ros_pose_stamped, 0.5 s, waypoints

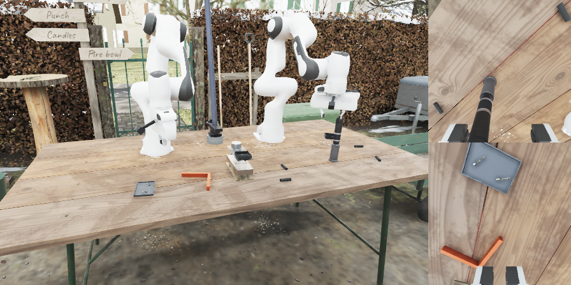R 429 -361 188, 0 0 -100, -97 -26 0, 12. L 482 429 256, 0 1 -100, -70 -72 -1, 60. Camera 1521 -468 575, -90 27 -34, 29 96 0
right_pose: {position: {x: 0.4291, y: -0.3609, z: 0.1878}, orientation: {x: 0.793, y: -0.609, z: -0.001, w: 0.000}}
right_gripper: {position: 0.0116}
left_pose: {position: {x: 0.4821, y: 0.4293, z: 0.2561}, orientation: {x: -0.927, y: 0.376, z: 0.001, w: 0.004}}
left_gripper: {position: 0.0601}

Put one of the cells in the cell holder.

right_pose: {position: {x: 0.4291, y: -0.3610, z: 0.1878}, orientation: {x: 0.793, y: -0.609, z: -0.001, w: 0.000}}
left_pose: {position: {x: 0.5086, y: 0.3631, z: 0.2150}, orientation: {x: -0.772, y: 0.635, z: -0.001, w: 0.003}}
left_gripper: {position: 0.0617}
